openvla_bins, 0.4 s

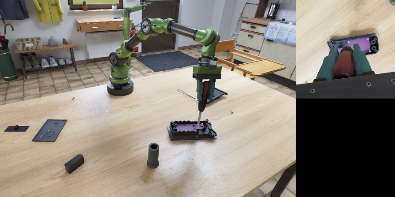R 223 -7 735, 0 96 27, -100 2 -8, 32. Camera 584, 3 -86 -52

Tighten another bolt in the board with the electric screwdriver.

147 118 158 128 134 131 0
